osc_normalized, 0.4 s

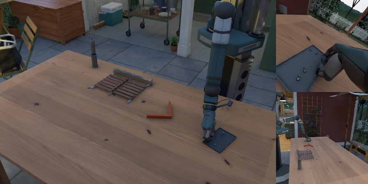R 477 422 4, -8 26 -96, 92 40 3, 4, tips 18 33 107, 18 61 108, 7 43 74. Base. Camera 1239 1015 880, -43 -71 -55, -85 52 -1

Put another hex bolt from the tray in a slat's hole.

[0.005, 0.000, -0.037, 0.001, -0.005, 0.000, 0.94, 0.000, 0.000, 0.000, 0.002, -0.009, -0.003, 0.000, 0.000, 0.000, 0.000, 0.000, 0.000]
